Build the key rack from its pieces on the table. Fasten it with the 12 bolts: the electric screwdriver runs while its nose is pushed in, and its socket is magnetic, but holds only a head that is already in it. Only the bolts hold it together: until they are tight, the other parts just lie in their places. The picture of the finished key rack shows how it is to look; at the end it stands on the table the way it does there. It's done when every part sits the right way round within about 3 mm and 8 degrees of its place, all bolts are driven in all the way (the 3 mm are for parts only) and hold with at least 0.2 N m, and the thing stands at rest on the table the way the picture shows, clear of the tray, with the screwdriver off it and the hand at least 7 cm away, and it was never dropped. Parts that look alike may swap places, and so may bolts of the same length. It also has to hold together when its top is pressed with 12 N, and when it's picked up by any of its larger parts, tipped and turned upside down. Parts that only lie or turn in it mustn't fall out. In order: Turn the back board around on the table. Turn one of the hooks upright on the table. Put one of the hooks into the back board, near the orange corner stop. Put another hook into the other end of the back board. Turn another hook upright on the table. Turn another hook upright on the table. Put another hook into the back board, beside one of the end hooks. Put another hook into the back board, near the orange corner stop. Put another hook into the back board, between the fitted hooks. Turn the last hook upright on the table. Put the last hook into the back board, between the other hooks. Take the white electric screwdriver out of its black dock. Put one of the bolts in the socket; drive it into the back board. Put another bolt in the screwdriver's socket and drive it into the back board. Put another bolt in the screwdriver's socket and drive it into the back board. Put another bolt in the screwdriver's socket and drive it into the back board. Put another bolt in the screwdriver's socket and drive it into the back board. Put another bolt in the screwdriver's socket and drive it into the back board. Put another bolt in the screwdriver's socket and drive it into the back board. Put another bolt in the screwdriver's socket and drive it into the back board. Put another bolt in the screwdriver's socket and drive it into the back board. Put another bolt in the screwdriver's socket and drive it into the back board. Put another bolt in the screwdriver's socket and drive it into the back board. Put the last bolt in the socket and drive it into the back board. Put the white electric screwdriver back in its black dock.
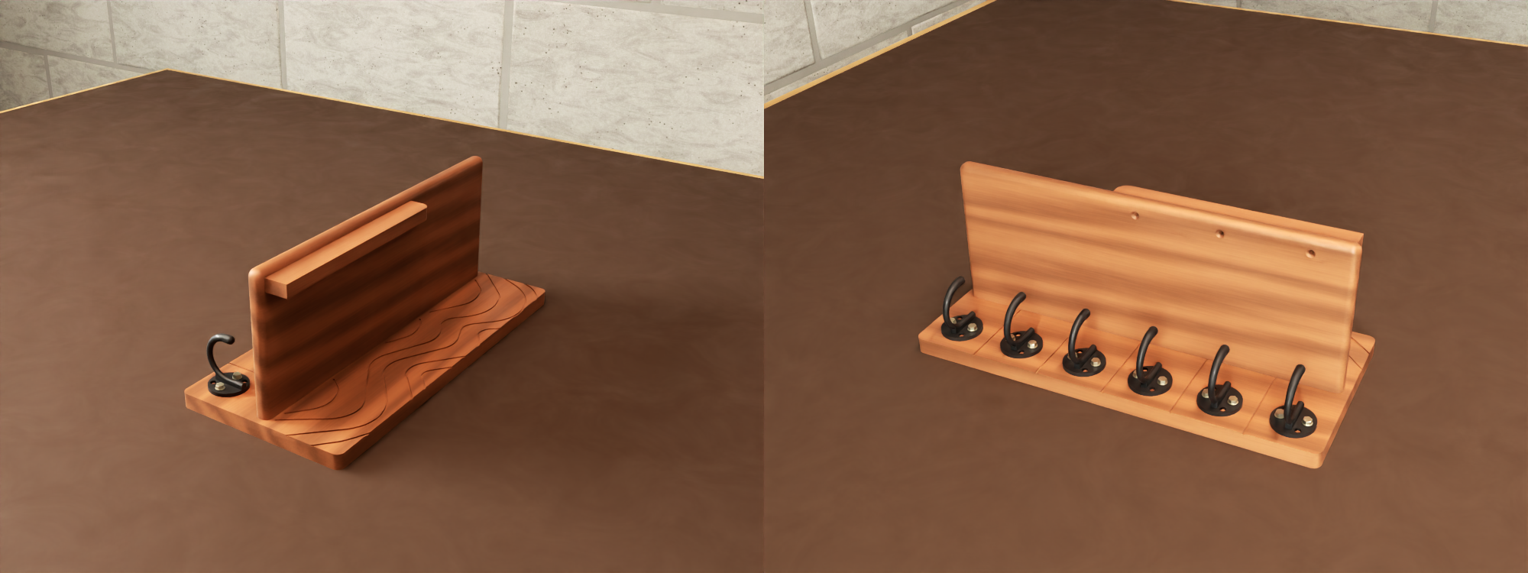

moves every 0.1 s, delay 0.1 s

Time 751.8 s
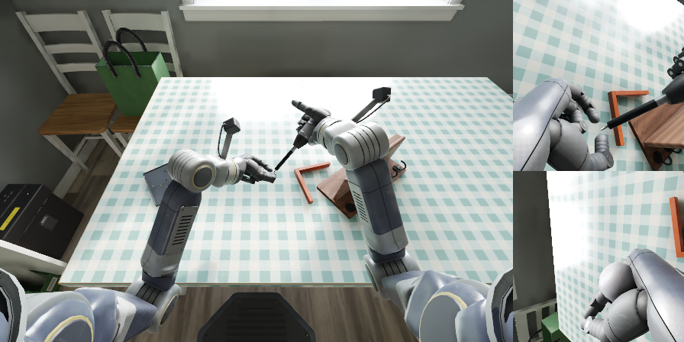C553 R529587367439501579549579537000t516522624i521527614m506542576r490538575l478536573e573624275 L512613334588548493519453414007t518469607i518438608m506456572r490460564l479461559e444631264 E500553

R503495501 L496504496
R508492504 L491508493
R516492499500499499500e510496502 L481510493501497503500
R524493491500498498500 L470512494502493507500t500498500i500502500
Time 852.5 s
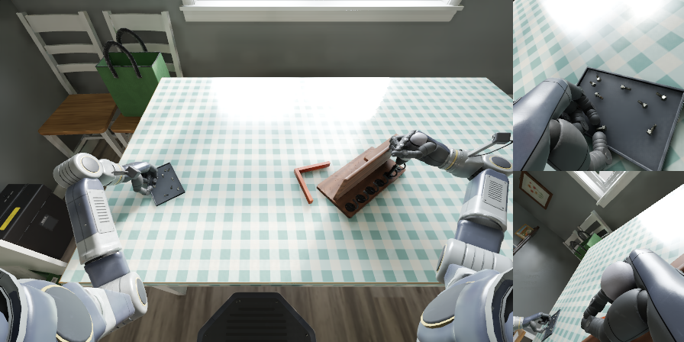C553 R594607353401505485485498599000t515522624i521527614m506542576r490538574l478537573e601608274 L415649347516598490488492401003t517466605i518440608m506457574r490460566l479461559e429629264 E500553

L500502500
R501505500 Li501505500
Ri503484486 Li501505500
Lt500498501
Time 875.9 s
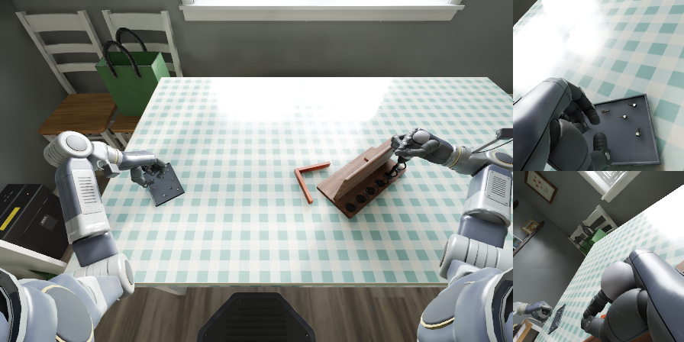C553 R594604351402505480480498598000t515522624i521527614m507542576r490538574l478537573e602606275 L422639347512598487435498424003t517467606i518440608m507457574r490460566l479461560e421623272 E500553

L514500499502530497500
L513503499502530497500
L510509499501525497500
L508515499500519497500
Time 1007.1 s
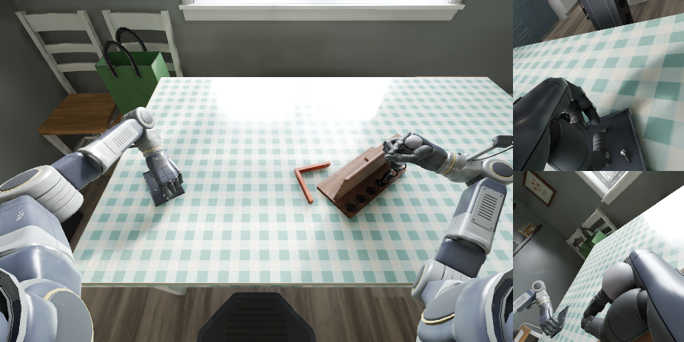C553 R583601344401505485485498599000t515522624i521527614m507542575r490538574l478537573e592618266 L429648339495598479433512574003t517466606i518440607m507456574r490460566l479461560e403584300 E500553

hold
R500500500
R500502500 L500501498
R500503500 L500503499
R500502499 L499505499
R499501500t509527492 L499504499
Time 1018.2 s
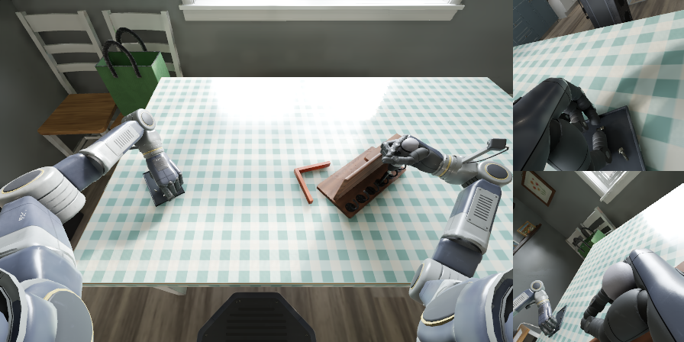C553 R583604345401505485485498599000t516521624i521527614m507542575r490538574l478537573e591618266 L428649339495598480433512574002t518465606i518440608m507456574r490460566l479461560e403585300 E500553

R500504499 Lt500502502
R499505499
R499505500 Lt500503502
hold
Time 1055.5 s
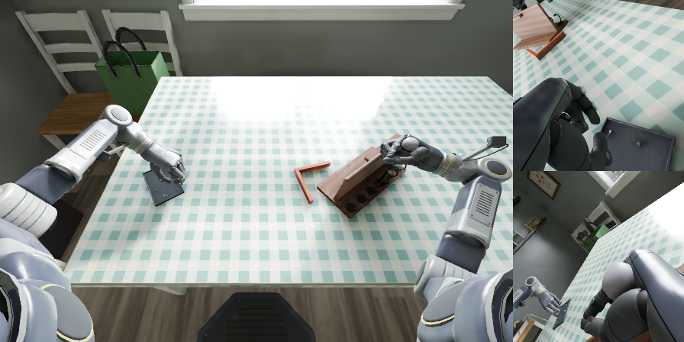C553 R583603344402505480480498598000t516521624i521527614m507541575r490538574l478537573e593617267 L434640345508598481402511515005t517467606i518439608m506456575r491460566l479461560e394585290 E500553

L489492497500466501500e479507458
Rt510527492 L489495497500465501500
L488496497500465501500
L488496497500465501500e489505460
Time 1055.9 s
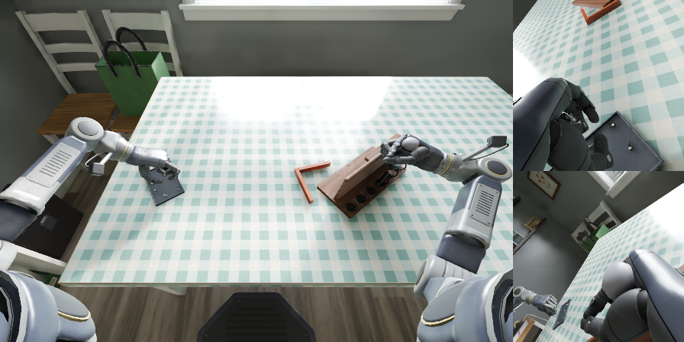C553 R583603344402505480480498598000t516521624i521527614m507541575r490538574l478537573e593617267 L430638345514598487407509464007t517469606i518437608m506456575r491460566l479461560e384588272 E500553

Rt509527492 L488497497499465502500
L489498496499465501500
L490500497499465501500
L489501498499465501500e496497474
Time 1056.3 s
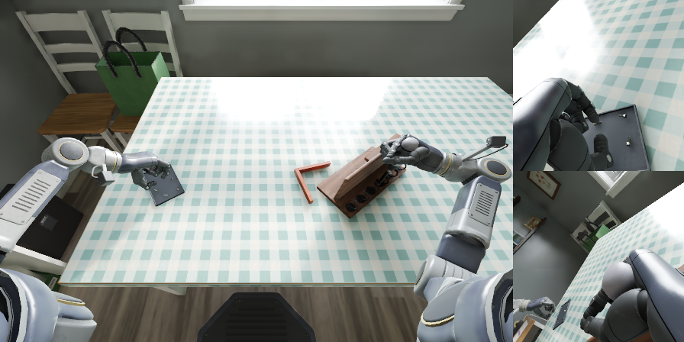C553 R583604344402505480480498598000t516521624i521527614m507541575r490538574l478537573e593617268 L425637344518598494438506422007t517469606i518437608m506456575r491460566l479461560e380590255 E500553

L489502498499465501500
L489502497498465500500
L490504497498465500500
L489506498499465500500
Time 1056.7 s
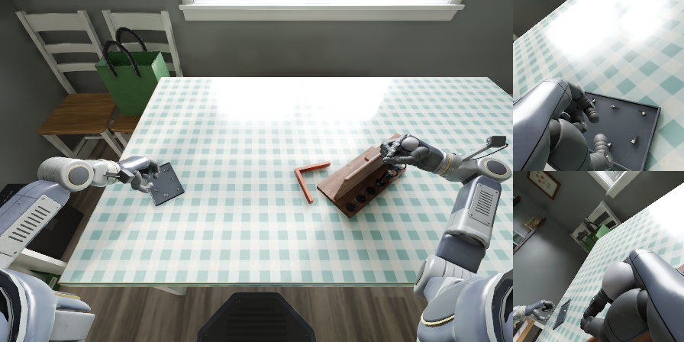C553 R583604344402505480480498598000t516521624i521527614m507541575r490538574l478537573e593617268 L420638344518598501486503401007t517469606i518437608m506456575r491460566l479461560e379589245 E500553

L490508498499468500500
L490512498499472500500
L493515498499481500500
L497516499
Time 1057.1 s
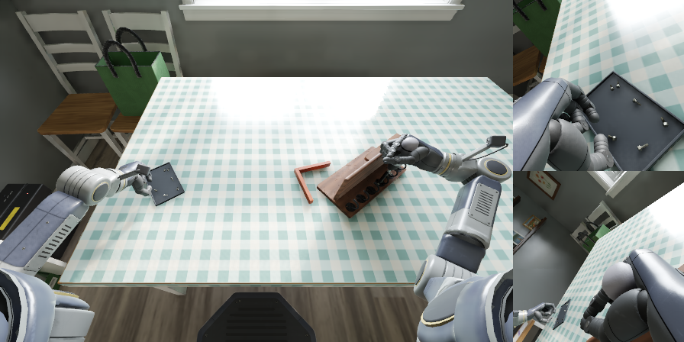C553 R583604344402505480480498598000t516521624i521527614m507541575r490538574l478537573e593617268 L417641344517598507526502404007t517469606i518437608m506456575r491460566l479461560e384598242 E500553

L499511499499498501500
L499504499
L500501499500500500500
hold
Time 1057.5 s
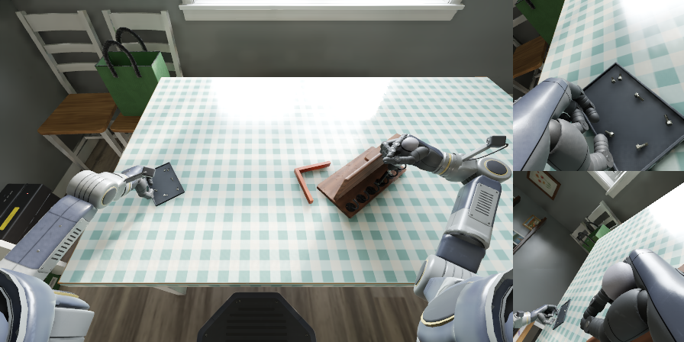C553 R583604344402505480480498598000t516521624i521527614m507541575r490538574l478537573e593617268 L416646344516599507533501406007t517469606i518437608m506456575r491460566l479461560e386602242 E500553

hold
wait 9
L499501499
L499502499500501500500
L499504498
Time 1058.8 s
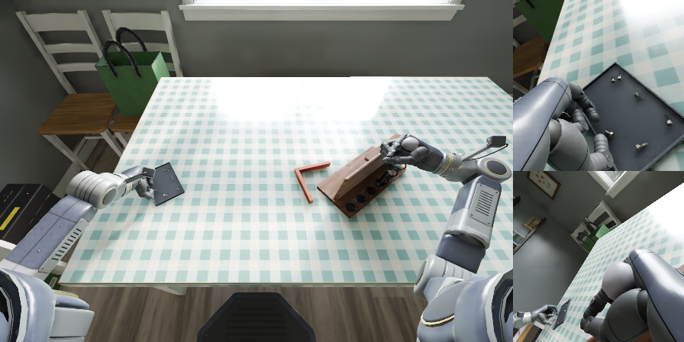C553 R583604344402505480480498598000t516521624i521527614m507541575r490538574l478537573e593617268 L416647344516598507533501406007t517469606i518437608m506456575r491460566l479461560e387602242 E500553

L499505498e500499499
L500504499
Ri503486488 L500502500
L502502501
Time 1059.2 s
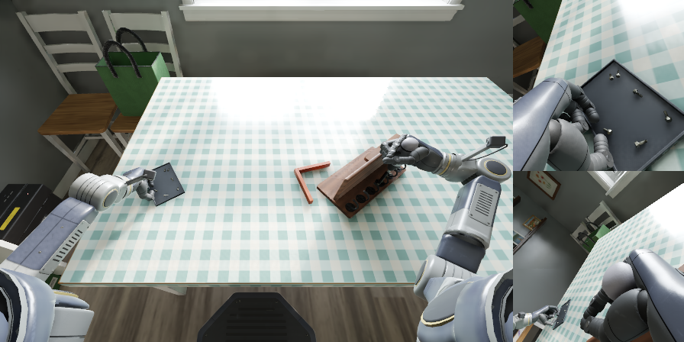C553 R583604344402505480480498598000t516521624i521527614m507541575r490538574l478537573e593617268 L416648344516598507532501405007t517469606i518437608m506456575r491460566l479461560e387602241 E500553

L504503503
Ri503485486 L505503504
L503500504
L502500503
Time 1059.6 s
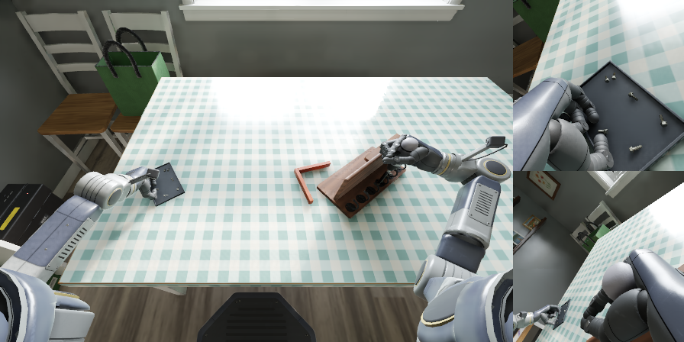C553 R583604344402505480480498598000t516522624i521527614m507541575r490538574l478537573e593617268 L417649345516599507532501405007t517469606i518437608m506456575r491460566l479461560e387603243 E500553

L502500503501500500500
L502500504
L502500504
Rt508527492 L500500500
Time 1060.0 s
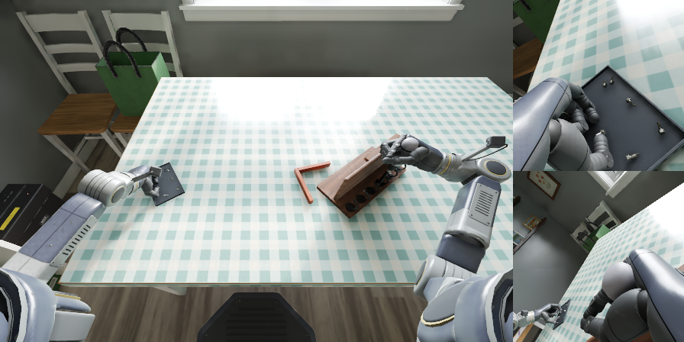C553 R583604344402505480480498598000t516522624i521527614m507541575r490538574l478537573e593617268 L418649347516598507532502405007t517469606i518437608m506456575r491460566l479461560e387603245 E500553

L498500495t500501501
hold
hold
hold
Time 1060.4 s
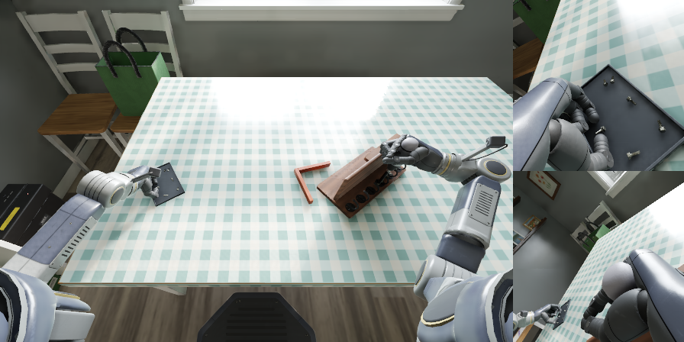C553 R583604344402505480480498598000t515522624i521527614m507541575r490538574l478537573e593617268 L418649346516598507532502405008t518469606i518437608m506456575r491460566l479461560e388603244 E500553

Lt500499500i500502499m500500499
Lt500497499i500503498m500500497r499500498l500500498
Lr500500497
Li500502499m500500497r500500497l501500497
Lt500499500i500501500m500500497r500500497
Lt500499500i500501500m500500497r500500497l500500498
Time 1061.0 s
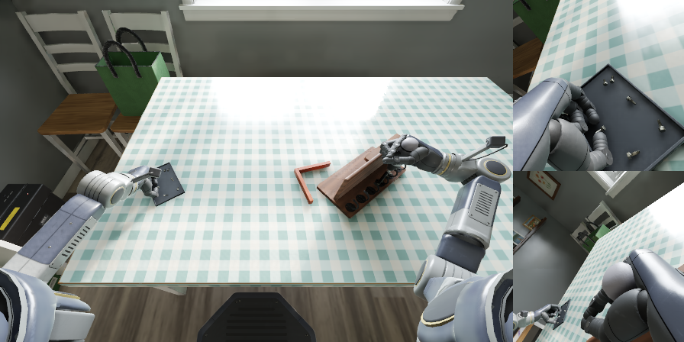C553 R583604344402505480480498598000t515522624i521527614m507541575r490538574l478537573e593617268 L418649346516598507532502405003t518466605i518440606m506456571r490460563l479461557e388603244 E500553

L499500499t500499500i500501500m500500497r500499498l500500498
L499501498t500501501i500499501m500501504r500500504l500500503
Lm500500506l500500504
Lm500500505
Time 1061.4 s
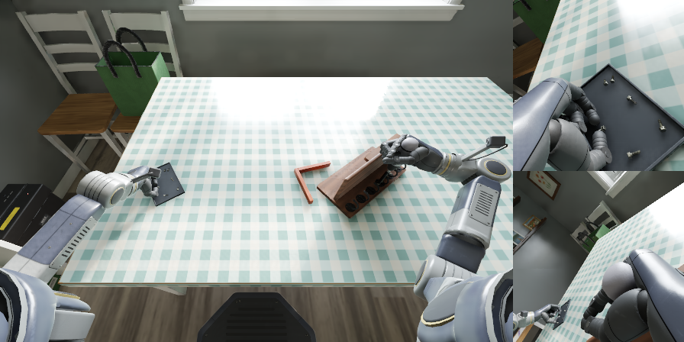C553 R583604344402505480480498598000t515522624i521527614m507541575r490538574l478537573e593617268 L418650346516598507532502405001t518465605i518441607m506457569r490460562l479461556e388604244 E500553

Lt500503502r500500502
hold
hold
Lt499503502
hold
Lt499504502
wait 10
Rt509527493
hold
Rt509527492
Lt500502502
hold
hold
Ri503486487 Lt500502501
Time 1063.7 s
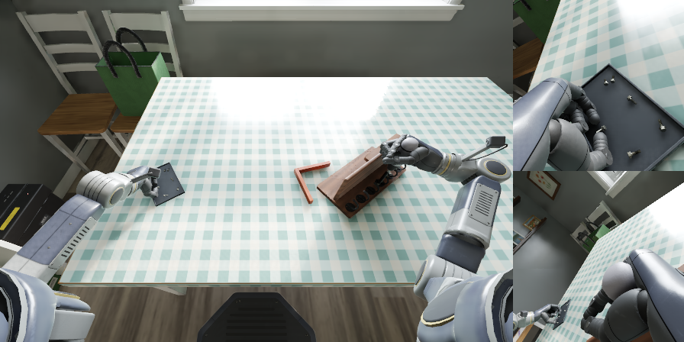C553 R583604344402505480480498598000t515521624i521527614m507541575r490538574l478537573e593617268 L418649346516598507532502405004t518467606i518439607m506457574r490460566l479461559e387603244 E500553

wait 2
Lt499502501
hold
Lt499502500
hold
Lt500502501
Lt500497501i500504500
hold
Lt500497501i500504501
Lt500497501i500504501
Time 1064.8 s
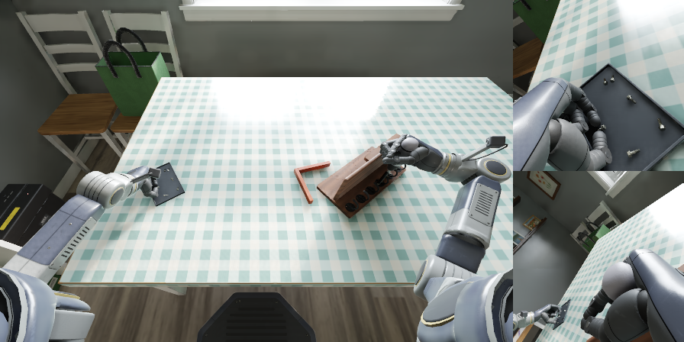C553 R583604344402505480480498598000t515521624i521527614m507541575r490538574l478537573e593617268 L418649346516598507532502405000t518465606i518443607m506457574r490460566l479461559e387604244 E500553

L499499499i501505500
Li501505500
Lt500498500
L500502499t500496500
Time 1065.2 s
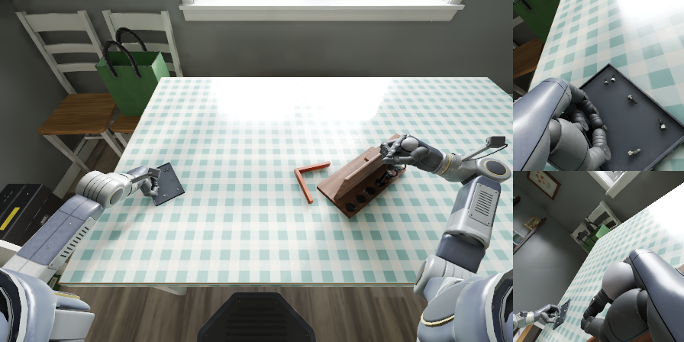C553 R583604344402505480480498598000t515521624i521527614m507541575r490538574l478537573e593617268 L417649346516598507532502405000t518462606i519448608m506457574r490460566l479461559e387603244 E500553

Lt500499500
Lt500499499i500503498m500500499r500500499
L500501500i500504497m500500497r500500497l500500497
L500498499t500499499
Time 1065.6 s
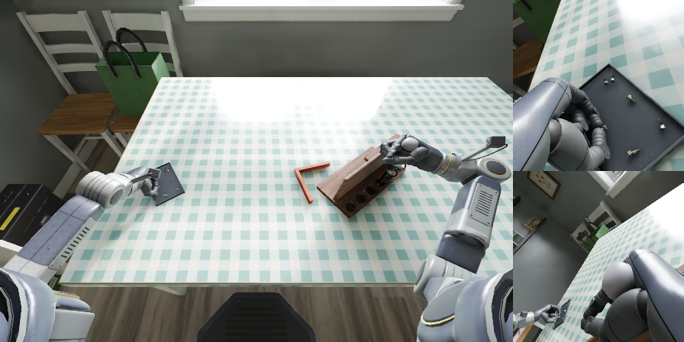C553 R583604344402505480480498598000t515521624i521527614m507541575r490538574l478537573e593617268 L418649346516598508532502405000t517461606i519448608m506457573r490460565l479461559e388604244 E500553

L500494498m500500497r500500497
L500491498m500500497r500500497l501499498
L500490499i501503499m500500497l501499498
L500489499m500500497r500499498l500499498e495493504
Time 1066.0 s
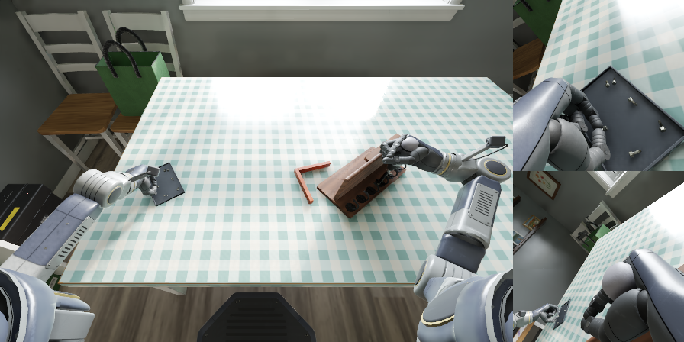C553 R583604344402505480480498598000t515521624i521527614m507541575r490538574l478537573e593617268 L418647345516598507532502405000t517462606i519449608m506456569r491460561l479460556e387603244 E500553

L500491499t500498499
L500495499r499499499
Lr499499499l500500499
Lm500499499
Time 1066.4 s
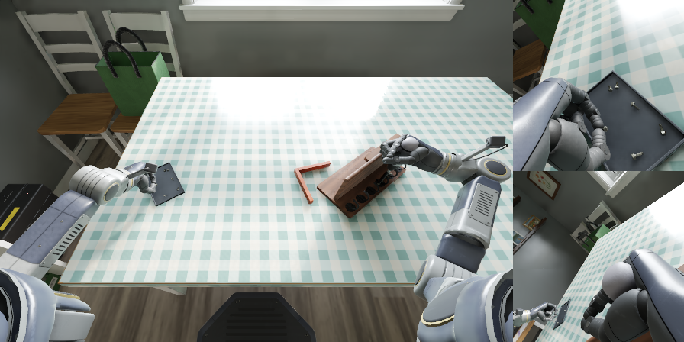C553 R583604344402505480480498598000t515521624i521527614m507541575r490538574l478537573e593617268 L418644345516598507532502405000t517462606i520449608m506456567r490459560l478459554e386601244 E500553

hold
hold
hold
Lt501497499
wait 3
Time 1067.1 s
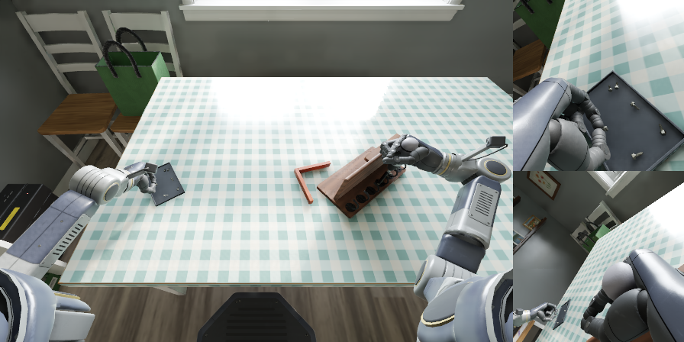C553 R583604344402505480480498598000t515521624i521527614m507541575r490538574l478537573e593617268 L418644345516598507532502405000t518462606i520449608m506455566r490459559l478459553e386601244 E500553

hold
hold
Rt510527492
hold
hold
Rt509527492
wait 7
R500497499 L500498499
R500491499 L500494499
R500483498 L504490498499500499500
R500477497 L514486496498499495500
